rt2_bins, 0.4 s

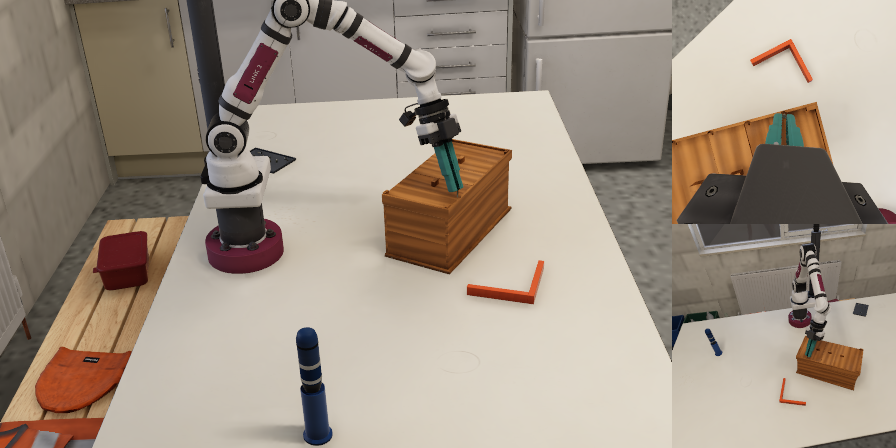R 461 -53 177, 25 -30 -92, -77 -64 -1, 6. Camera 363 -1603 975, -8 87 -49, 100 5 -8

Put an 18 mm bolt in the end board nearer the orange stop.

0 128 127 125 128 128 128 255
